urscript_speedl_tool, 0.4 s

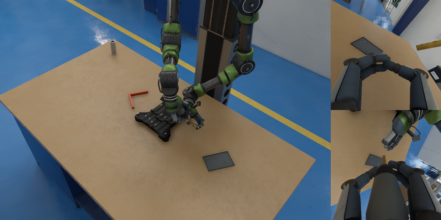R 112 1043 999, 52 83 21, 47 -48 74, 19, tips 0 -23 144, 12 13 146, -12 14 147. L 197 1196 1046, 38 30 -87, -75 -45 -48, 0, tips 0 3 128, 12 -3 130, -12 -3 130. Base. Camera 1330, 1 71 70, 100 -2 0

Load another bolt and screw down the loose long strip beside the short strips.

speedl(in_tool([-0.003, -0.002, 0.029, -0.01, 0.01, 0.00]), a=5) # right
rq_move(247) # right
set_thumb([0.000, 0.000, 0.000]) # right
set_index([0.000, 0.000, 0.000]) # right
set_middle([0.000, 0.000, 0.000]) # right
speedl(in_tool([0.010, 0.047, 0.026, -0.19, 0.17, 0.01]), a=5) # left
rq_move(255) # left
set_thumb([0.000, 0.000, 0.000]) # left
set_index([0.000, 0.000, 0.000]) # left
set_middle([0.000, 0.000, 0.000]) # left
set_base([0.000, 0.000, 0.000])
